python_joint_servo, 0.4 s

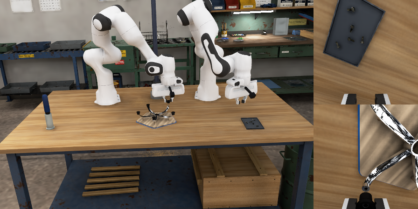R joints 12 25 42 134 -33 31 69, 331 68 855, 0 -1 -100, 20 -98 1, 22. L joints 66 27 -76 147 47 36 -27, 474 478 880, -1 0 -100, 38 -92 0, 24. Camera 2078 5 1493, -93 -1 -36, 1 100 -4
right.servo_j([0.217, 0.434, 0.736, 2.341, -0.581, 0.547, 1.213])
right.gripper.move(0.022)
left.servo_j([1.159, 0.463, -1.323, 2.572, 0.828, 0.627, -0.471])
left.gripper.move(0.024)

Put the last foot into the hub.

right.servo_j([0.214, 0.434, 0.737, 2.341, -0.579, 0.548, 1.209])
right.gripper.move(0.000)
left.servo_j([0.873, 0.570, -1.139, 2.411, 0.892, 0.683, -0.442])
